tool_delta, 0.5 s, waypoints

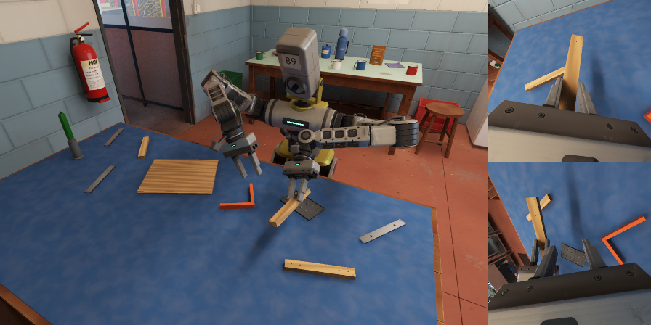R 17 519 731, 39 88 -27, -78 47 40, 49. L 157 582 679, -26 59 -76, -71 42 57, 27. Base. Camera 734, 0 55 84, 100 1 0

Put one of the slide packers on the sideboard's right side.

R510479514503508527497 L537571460502502514473
